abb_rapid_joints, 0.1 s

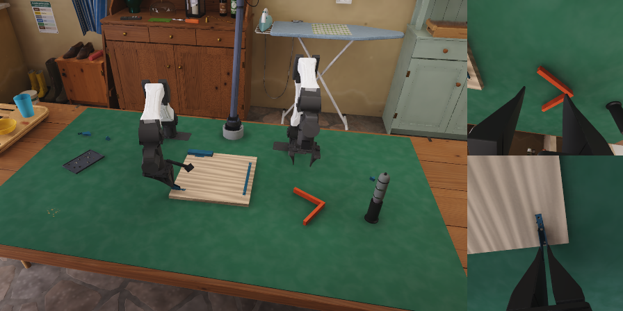R joints 14 41 68 78 88 102, 461 -152 43, -12 0 -99, 99 3 -12, 8. L joints -6 -3 107 61 88 -5, 339 326 120, 26 0 -97, 0 100 0, 60. Camera 1441 267 916, -80 -15 -58, -18 98 0
T_ROB_R: MoveAbsJ [13.7,40.6,67.7,78.4,88.2,102.2], vmax, fine, tool0;
T_ROB_R: g_MoveTo 7.9;
T_ROB_L: MoveAbsJ [-5.6,-2.9,106.9,61.0,88.3,-5.3], vmax, fine, tool0;
T_ROB_L: g_MoveTo 59.8;

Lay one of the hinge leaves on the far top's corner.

T_ROB_R: MoveAbsJ [13.8,40.6,67.9,78.4,88.1,102.2], vmax, fine, tool0;
T_ROB_R: g_MoveTo 0.0;
T_ROB_L: g_MoveTo 60.0;
